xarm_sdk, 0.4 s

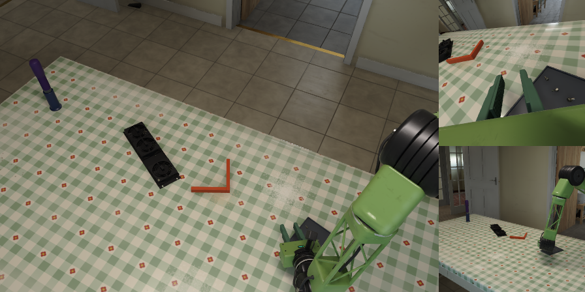R 745 -22 40, -28 -89 -36, -95 31 -2, 31. Base. Camera 1170 348 1084, -28 -56 -78, -89 45 0
arm.set_servo_cartesian([745.0, -22.4, 40.1, -176.7, -69.2, -111.0])
arm.set_gripper_position(253)
base.move(0.0, 0.0, 0.0)

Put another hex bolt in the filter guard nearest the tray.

arm.set_servo_cartesian([744.9, -23.6, 39.8, -176.8, -69.1, -110.9])
base.move(-8.3, 11.4, 3.2)
